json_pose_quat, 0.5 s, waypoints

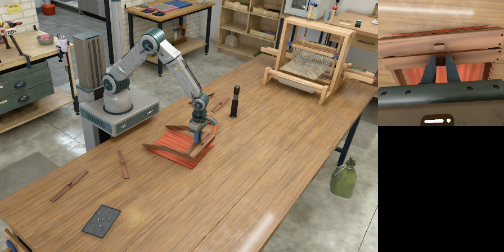R 541 104 854, -1 0 -100, 15 -99 0, 17. Base. Camera 1355 -1029 1863, -51 66 -55, 77 63 4
{"arm": {"position": [0.541, 0.104, 0.854], "rotation": [0.001, 0.997, 0.076, -0.003], "gripper": 0.017}, "base": [0.000, 0.000, 0.000]}

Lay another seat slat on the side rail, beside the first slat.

{"arm": {"position": [0.541, 0.104, 0.850], "gripper": 0.000}}
